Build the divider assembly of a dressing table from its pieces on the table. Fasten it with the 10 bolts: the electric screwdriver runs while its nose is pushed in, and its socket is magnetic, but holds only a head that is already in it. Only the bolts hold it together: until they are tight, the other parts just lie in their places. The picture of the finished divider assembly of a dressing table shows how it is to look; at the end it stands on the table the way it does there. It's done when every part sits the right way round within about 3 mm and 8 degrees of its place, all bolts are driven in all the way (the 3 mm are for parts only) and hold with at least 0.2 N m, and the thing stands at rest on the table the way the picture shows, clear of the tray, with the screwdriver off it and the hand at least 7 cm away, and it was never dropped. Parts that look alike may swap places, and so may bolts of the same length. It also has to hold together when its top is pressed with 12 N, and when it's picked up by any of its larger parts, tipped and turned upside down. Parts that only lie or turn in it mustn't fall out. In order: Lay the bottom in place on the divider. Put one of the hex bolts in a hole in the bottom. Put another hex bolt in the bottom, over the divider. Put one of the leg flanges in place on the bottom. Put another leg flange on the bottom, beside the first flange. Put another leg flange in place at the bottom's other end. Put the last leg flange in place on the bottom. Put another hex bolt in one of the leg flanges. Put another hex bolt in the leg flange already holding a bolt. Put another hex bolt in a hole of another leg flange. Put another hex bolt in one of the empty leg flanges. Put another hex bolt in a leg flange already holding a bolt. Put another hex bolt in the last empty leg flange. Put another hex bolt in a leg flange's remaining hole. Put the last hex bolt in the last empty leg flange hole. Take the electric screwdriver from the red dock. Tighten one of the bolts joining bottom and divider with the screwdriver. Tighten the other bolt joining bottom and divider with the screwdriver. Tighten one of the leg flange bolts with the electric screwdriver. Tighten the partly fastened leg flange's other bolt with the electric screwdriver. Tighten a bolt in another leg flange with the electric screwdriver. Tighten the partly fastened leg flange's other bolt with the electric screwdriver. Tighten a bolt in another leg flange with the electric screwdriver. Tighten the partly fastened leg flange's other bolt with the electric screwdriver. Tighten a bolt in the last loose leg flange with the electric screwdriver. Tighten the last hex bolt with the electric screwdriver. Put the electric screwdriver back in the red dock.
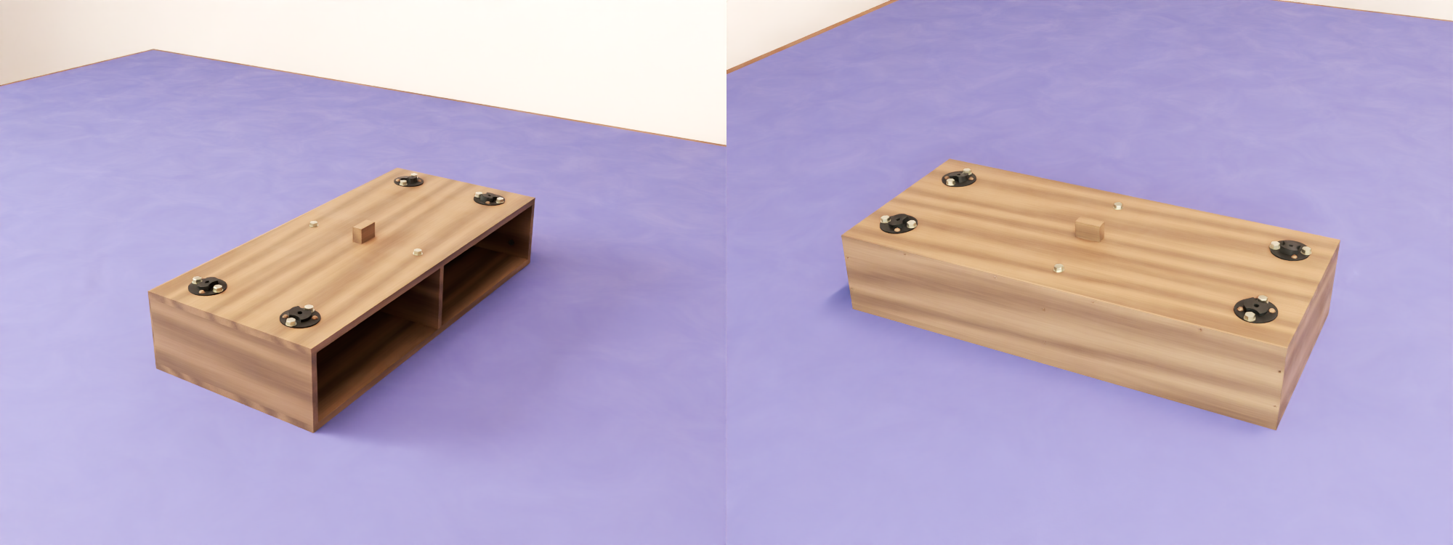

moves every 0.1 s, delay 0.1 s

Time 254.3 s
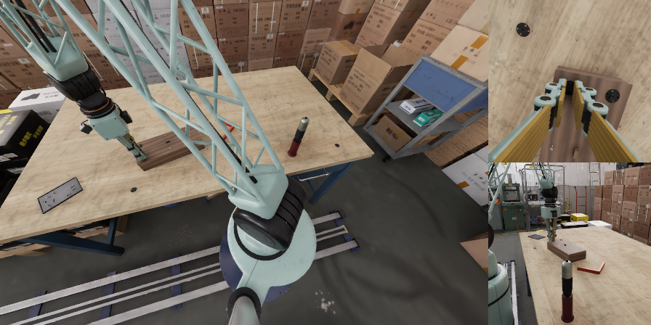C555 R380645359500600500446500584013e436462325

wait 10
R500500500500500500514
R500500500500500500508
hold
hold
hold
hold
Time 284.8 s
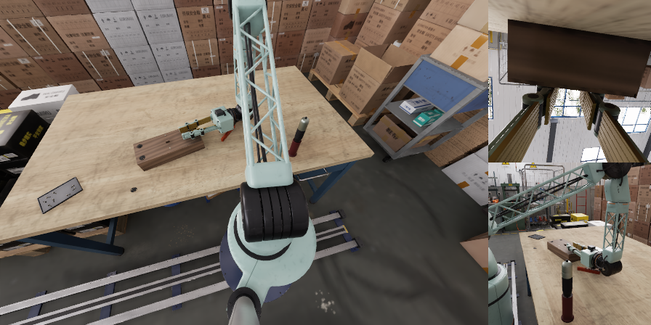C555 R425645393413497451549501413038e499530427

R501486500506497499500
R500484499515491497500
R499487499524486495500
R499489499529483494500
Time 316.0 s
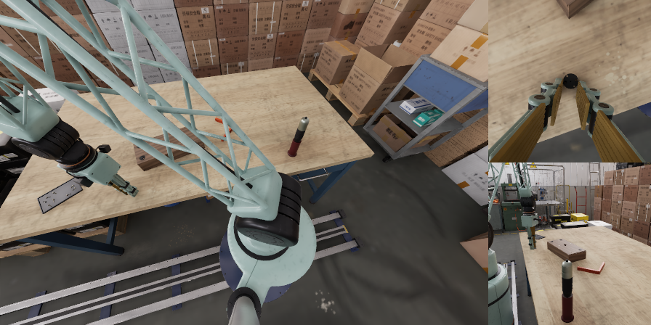C555 R374660320501600504597500474025e419468306

R502478505498500499500
R504469514496499496500
R508467525493500493500
R512470535489502492500
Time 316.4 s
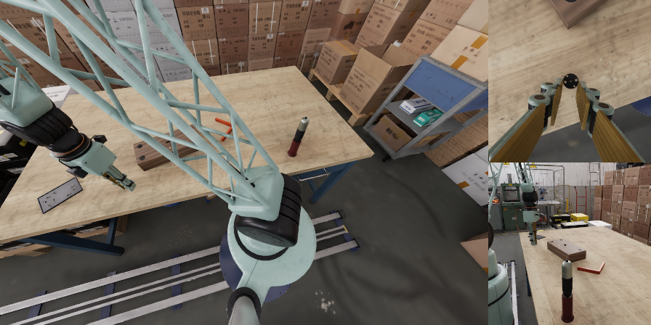C555 R376650324503600501597497475025e426463306

R516478542486503492500
R517483544485504493500
R518488542484505494500
R520491540484505496500
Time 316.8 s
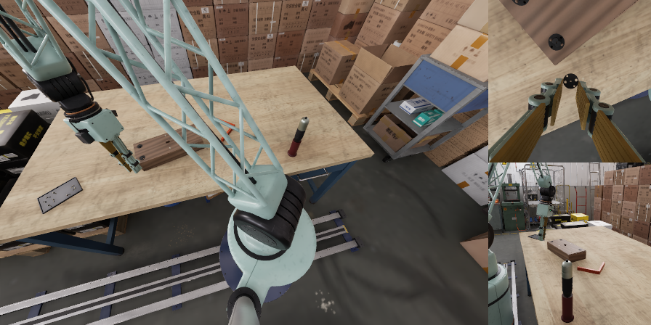C555 R382640341512597481595483472025e433463322

R521494539483505498500
R522495537483506500500
R523496536482506501500
R523497535481506503500
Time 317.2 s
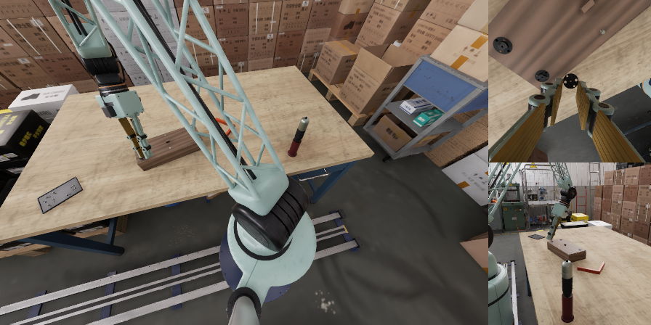C555 R391637357511590457592475470025e437469343

R523498534480506504500
R524498533480506506500
R525500532479507509500
R526500531478508511500
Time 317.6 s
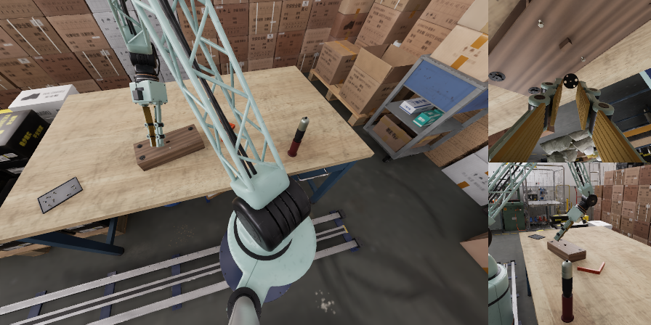C555 R401636371499575434591473469025e444479367

R527502530478508513500
R529503529477509515500
R529504529477510517500
R528505527476511519500
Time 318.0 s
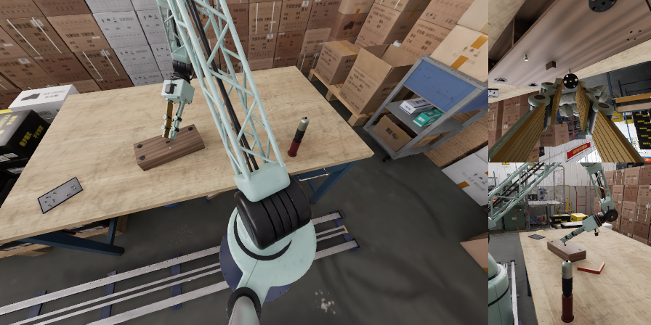C555 R413636384478550416592481465025e457494392

R526507524477511521500
R521509520479511520500
R516510515481510519500
R510511508486508514500
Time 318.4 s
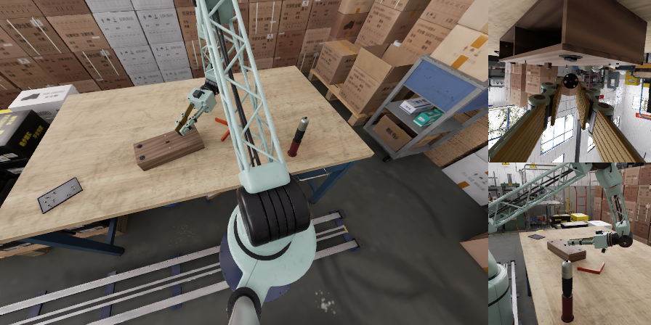C555 R422639393458519411590494456025e473519416

R505511504490505510500
R501509500495503505500
R500508500498501502500
R500504499
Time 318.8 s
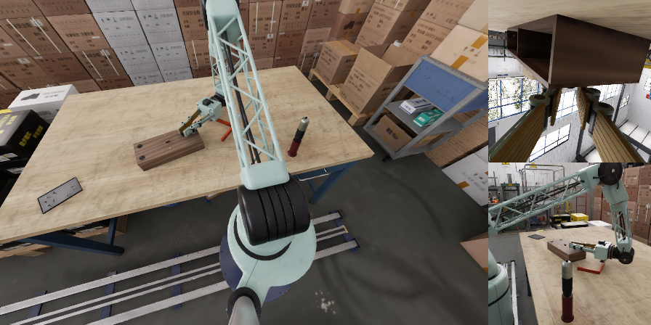C555 R425643395449497414586500449025e478536426

hold
hold
hold
hold
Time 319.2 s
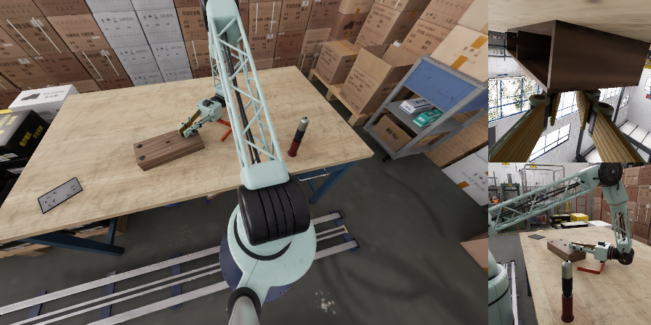C555 R424644395449498414586500449025e477537426

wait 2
R500501500
R500502500
hold
R500501500
R500501500
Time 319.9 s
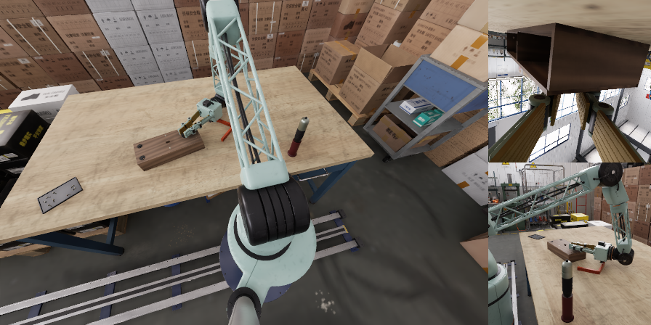C555 R424645395449497414586500449025e477537426

hold
R500500500
hold
hold
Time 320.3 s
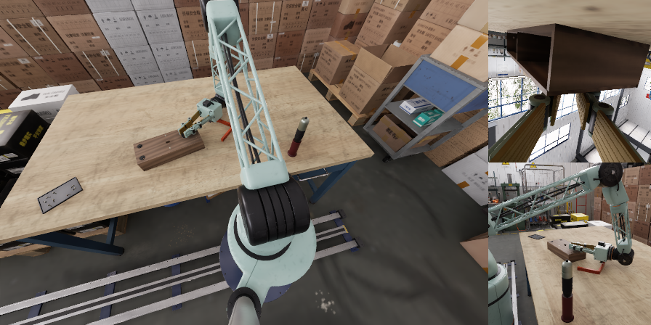C555 R424645395449497414586500449025e477537426

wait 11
R500500500500500500514
R500500500500500500513
hold
hold
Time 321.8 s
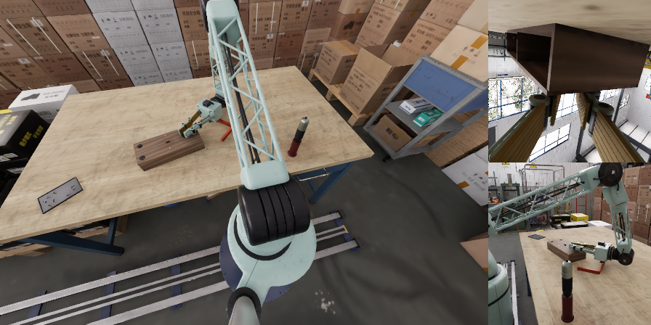C555 R424645395449498414586500449030e477537426

hold
hold
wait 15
R500498500500500499508
R500491500501499498500
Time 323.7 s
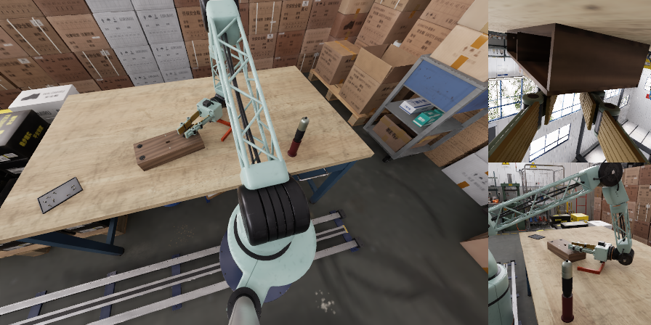C555 R424645395449498414586500449038e477537426

R500485500504498494500
R500484499509496485500
R500487498514494478500
R499489498517494474500
